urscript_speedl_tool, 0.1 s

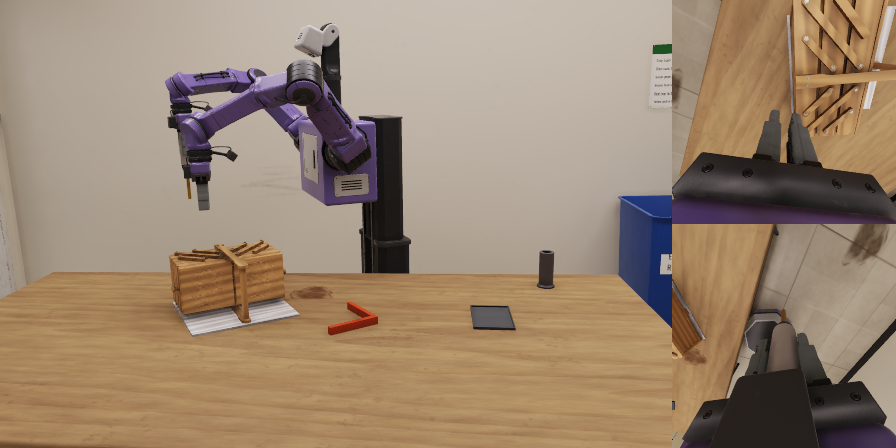R -503 183 2034, 0 100 0, -42 0 91, 35. L -377 302 1678, 0 100 0, 17 0 -99, 14. Base. Camera 1324, -1 21 98, 100 4 0

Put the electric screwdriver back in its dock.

speedl(in_tool([0.038, -0.079, -0.006, 0.00, -0.02, -0.13]), a=5) # right
rq_move(251) # right
speedl(in_tool([0.037, 0.079, 0.004, 0.00, 0.01, -0.12]), a=5) # left
rq_move(217) # left
set_base([0.000, 0.000, -0.16])
